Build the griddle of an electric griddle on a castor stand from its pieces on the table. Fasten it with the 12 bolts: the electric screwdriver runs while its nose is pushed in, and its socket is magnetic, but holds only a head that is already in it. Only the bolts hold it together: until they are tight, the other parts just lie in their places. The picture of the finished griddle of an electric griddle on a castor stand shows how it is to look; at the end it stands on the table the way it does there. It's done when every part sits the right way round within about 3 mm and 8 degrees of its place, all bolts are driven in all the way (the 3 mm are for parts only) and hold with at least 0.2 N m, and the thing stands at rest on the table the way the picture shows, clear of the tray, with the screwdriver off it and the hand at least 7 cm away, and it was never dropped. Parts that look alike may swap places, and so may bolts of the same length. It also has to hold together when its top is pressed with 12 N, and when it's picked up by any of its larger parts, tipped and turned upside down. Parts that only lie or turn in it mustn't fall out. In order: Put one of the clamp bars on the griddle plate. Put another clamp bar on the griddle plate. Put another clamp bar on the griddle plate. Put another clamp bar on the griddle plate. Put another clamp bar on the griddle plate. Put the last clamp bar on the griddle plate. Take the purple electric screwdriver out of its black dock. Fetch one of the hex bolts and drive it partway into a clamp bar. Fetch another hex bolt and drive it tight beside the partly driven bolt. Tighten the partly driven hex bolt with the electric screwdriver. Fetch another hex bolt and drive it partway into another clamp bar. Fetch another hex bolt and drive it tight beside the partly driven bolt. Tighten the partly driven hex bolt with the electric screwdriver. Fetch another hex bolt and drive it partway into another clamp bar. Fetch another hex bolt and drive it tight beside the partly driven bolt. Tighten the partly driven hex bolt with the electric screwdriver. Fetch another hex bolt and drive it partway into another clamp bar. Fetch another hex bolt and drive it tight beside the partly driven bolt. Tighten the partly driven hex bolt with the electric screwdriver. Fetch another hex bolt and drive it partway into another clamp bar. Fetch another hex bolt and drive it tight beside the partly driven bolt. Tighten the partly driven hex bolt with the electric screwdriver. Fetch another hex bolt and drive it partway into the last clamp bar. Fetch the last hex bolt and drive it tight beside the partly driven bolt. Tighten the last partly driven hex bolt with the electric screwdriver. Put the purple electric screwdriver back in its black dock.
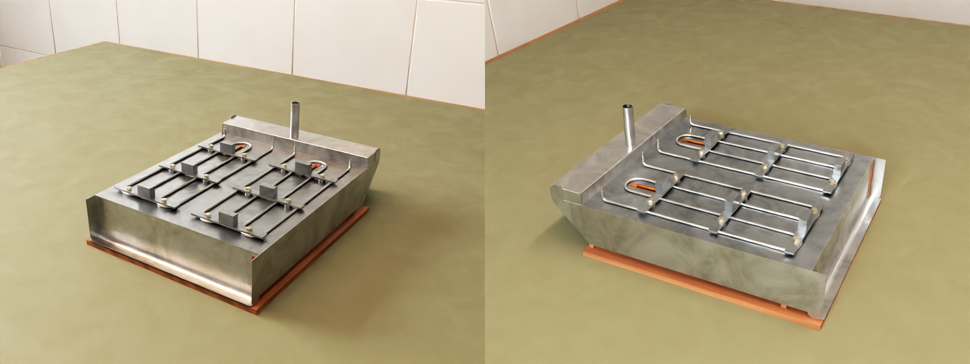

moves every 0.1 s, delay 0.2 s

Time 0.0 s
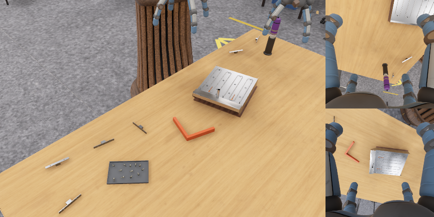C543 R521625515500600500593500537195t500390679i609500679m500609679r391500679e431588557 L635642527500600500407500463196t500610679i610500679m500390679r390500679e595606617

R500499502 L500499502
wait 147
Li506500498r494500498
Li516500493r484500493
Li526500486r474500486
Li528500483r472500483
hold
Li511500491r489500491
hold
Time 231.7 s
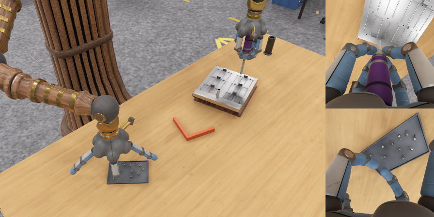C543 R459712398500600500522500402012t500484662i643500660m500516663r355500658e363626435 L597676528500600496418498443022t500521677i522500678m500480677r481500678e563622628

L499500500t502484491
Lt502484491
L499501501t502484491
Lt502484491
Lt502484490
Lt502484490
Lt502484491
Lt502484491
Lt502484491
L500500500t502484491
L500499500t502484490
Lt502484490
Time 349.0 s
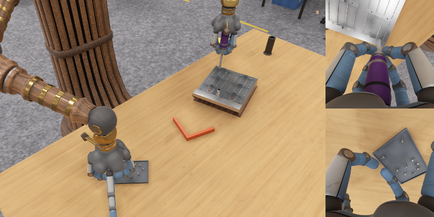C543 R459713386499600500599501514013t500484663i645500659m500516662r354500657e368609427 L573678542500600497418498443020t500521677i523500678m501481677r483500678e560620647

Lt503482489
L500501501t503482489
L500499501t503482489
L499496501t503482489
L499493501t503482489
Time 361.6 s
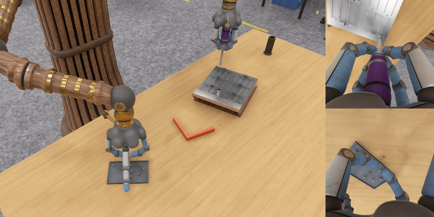C543 R470713410500600500600500504013t500484663i646500658m500516662r354500658e371612428 L574673544501600497418499443020t500521677i523500678m501481677r483500678e565604650

Lt503482489
Lt503482489
Lt503482489
Lt503482489
Lt503482489
Lt503482489
Lt503482489
Lt503482489
R499499500500499500500 L499497500t503482489
R497498499500495500500 L498495499t503482489
R496498497500489500500 L496493498499500500500t503482488
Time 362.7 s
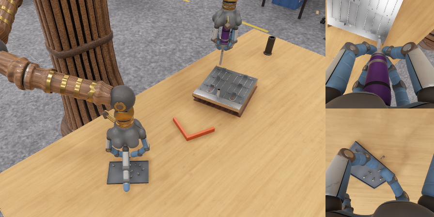C543 R470713410500600500600500504013t500484663i646500658m500516662r354500658e371612428 L574673544500600497418499443020t500521677i523500678m501481677r483500678e565602650

R493497494500480500500e501492498 L490491493497499499500t503482488
R491495491500471500500 L483491487495499499500t503482489
R489494489500466499500 L475492479493499500500t503482489
R488496489500463500500e497489497 L469494474491499500500t503482489e500513490
R488495487500462500500 L467496471490499499500t503482489
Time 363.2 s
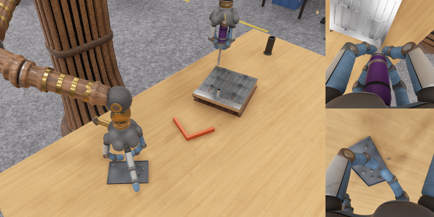C543 R467712407499600500592501540013t500484663i646500658m500516662r354500658e370609427 L569670539501600492418496442020t500521677i523500678m501481677r483500678e565603650

R489494487500462500500 L467497470490498500500t503482489e498517486
R489495489500464500500 L467498469490498500500t503482489
R490495490500465500500 L468500470489499500500t503482489e497521485
R489496490500464500500e498492498 L467502471489499500500t503482489r518499489
R489495489500462500500 L468502473490498500500t503482489
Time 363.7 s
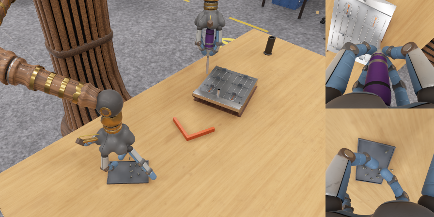C543 R461709401499600500543500590013t500484663i646500658m500516662r354500658e367603425 L551669522502597474420486442020t500521677i523500678m501481677r483500678e564611644

R489494489500462499500e497491498 L467503474490499500500t503482489
R488496490500463500500 L466505473489499500500t503482489e491526484
R489495490499465500500 L466506471489498500500t503482489
R491494491500468500500 L466507470489499500500t503482489e488528480
R493496494500476500500 L465508471489499500500t503482489
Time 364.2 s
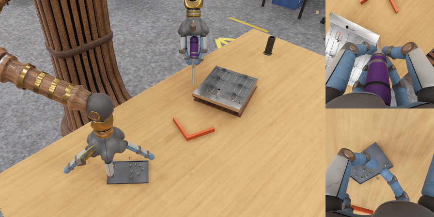C543 R455707394499600500473500596013t500484663i646500658m500516662r354500658e364598424 L533671505503590456422475443020t500521677i523500678m501481677r483500678e561624636

R496497496500486500500 L466508471489499501500t503482489e484529481
R498498499500494500500 L468510472490499501500t503482489
L470510474490499500500t503482489e481528483
L470511474490499500500t503482489
L469512473489499500500t503482489e476529485
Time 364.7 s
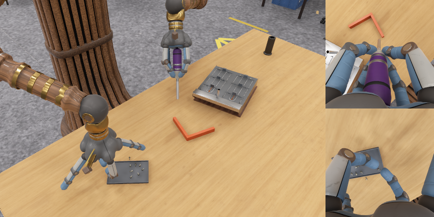C543 R453706392499600500444499583013t500484663i646500658m500516662r354500658e362596424 L515677488503580440423463447020t500521677i523500678m501481677r483500678e552640626

L469514472489498500500t503482489
L468515472489499500500t503482489e471530485
L469517473490499501500t503482489
L470518474490499501500t503482489e469527488
L469519472489499500500t503482489
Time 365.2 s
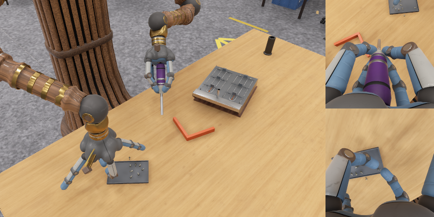C543 R453706392499600500445499583013t500484663i646500658m500516662r354500658e362596424 L498684472504567426425453453020t500521677i523500678m501481677r483500678e539656617

L467520470489499500500t503482489e462527487
L465521470489499501500t503482489
L466522472489499501500t503482489e456524489
L468523475490499500500t503482489
L472522479491500500500t503482489
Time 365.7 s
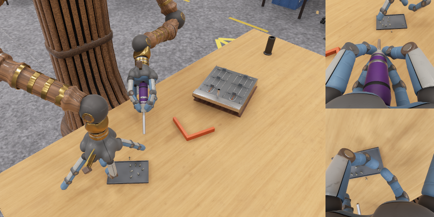C543 R453706391499600500445499583013t500484663i646500658m500516662r354500658e362596424 L480695454504552415427443462020t500521677i523500677m501481677r483500678e518672611

L479519485493500500500t503482489e459517497
L488515491495500500500t503482489e462514501
L496510497t503482489
L500505501t503482489e485505502
L502502503t503482489
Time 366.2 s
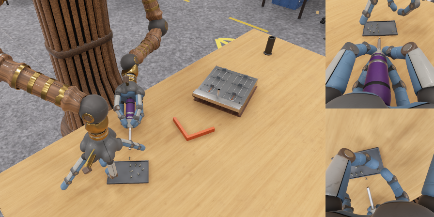C543 R453706392499600500445499583013t500484663i646500658m500516662r354500658e362596424 L468705444504541409428438469020t500521677i523500677m501481677r483500678e495682609

Lt503482489
Lt503482489
Lt503482489
Lt503482489
Lt503482489
Lt503482489
Lt503482489
Lt503482489
Lt503482489
Lt503482489
Lt503482489
Lt503482489
Lt503482489
Lt503482489
Lt503482489
Lt503482489
Lt503482489
L499499501500498503500t503482489
L499499500500496506500t503482489e481504499
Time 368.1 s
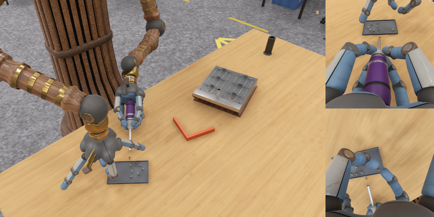C543 R453706392499600500445499583013t500484663i646500658m500516662r354500658e362596424 L469706444504541409428438469020t500521677i523500677m501481677r483500678e492683610

L499499499500495509500t503482489e470507500
L498500498500493512500t503482489e462508500
L498500498499491515500t503482489e459507498
L498499498499491516500t503483489
L499499497499491515500t503483490i466502477
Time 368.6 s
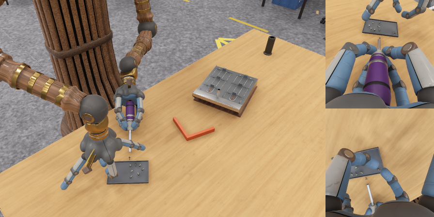C543 R453706392499600500445499583013t500484663i646500658m500516662r354500658e362596424 L468707443506542409442427463020t500521677i523500677m501481677r483500678e481685610

L498501498499492513500t503483490
L498501499500495509500t503483490
L499500499500497504500t503483490
L500500499500499501500t503483490
L500501499t503483490
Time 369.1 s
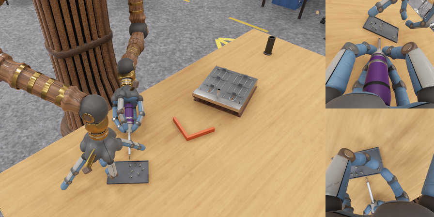C543 R453706391499600500445499583013t500484663i646500658m500516662r354500658e362596424 L467708441508542410466416458020t500521677i523500678m501481677r483500678e469687609

L500500499500500500500t503483490
L500500499t503483490
L500499499t503483490
L500499499t503483490
L500499499t503483489
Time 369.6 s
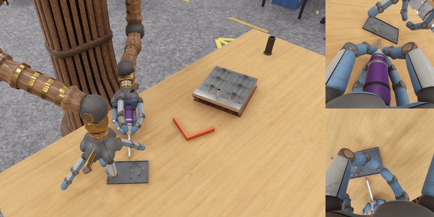C543 R453706392499600500445499583013t500484663i646500658m500516662r354500658e362596424 L467709439508542409466416458020t500521677i523500677m501481677r483500678e464687607

L500499499t503483490
L500498499t503483490
L500498500t503483490i466502476m504524485
L500499500t503483490
Lt503483490
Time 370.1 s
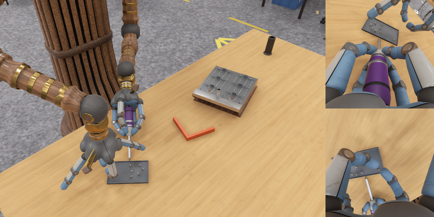C543 R453706392499600500445499583013t500484663i646500658m500516662r354500658e362596424 L467708437508542410466416458020t500520677i523500677m501481677r483500678e458687605

L500499501t503483490i466502477
L500499500t503483490
L500498500t503483490
Lt503483490
L500499501501502496500t503483490m503524485
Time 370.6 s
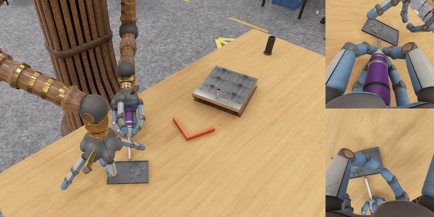C543 R453706392499600500445499583013t500484663i646500658m500516662r354500658e362596424 L468708436508542409466416458020t500520677i523500677m501481677r483500678e455686604

L500500501501505490500t503483490
L500500501501502495500t503483490
L499499501500497506500t503483490
L499498501500494513500t503483490e480497494
L500498501500493514500t503483490e469496492
